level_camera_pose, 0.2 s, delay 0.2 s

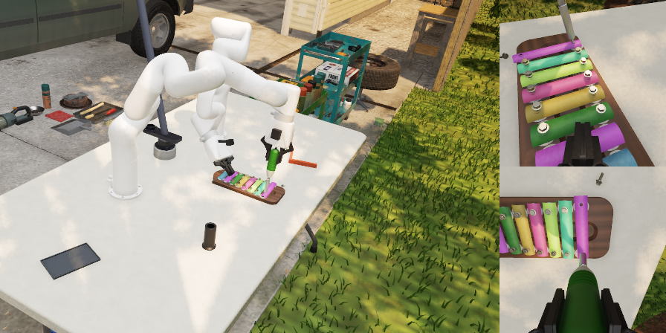R 198 822 1546, -9 99 -15, 90 2 -43, 35. L 33 961 1644, 58 57 -58, -71 0 -70, 0. Camera 1010, 6 49 87, 99 -12 0
R549706637491599485590502457035 L508740661558557442429500430000

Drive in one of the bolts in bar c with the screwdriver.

R549707636491598485590502457026 L508741661558557442429500430001
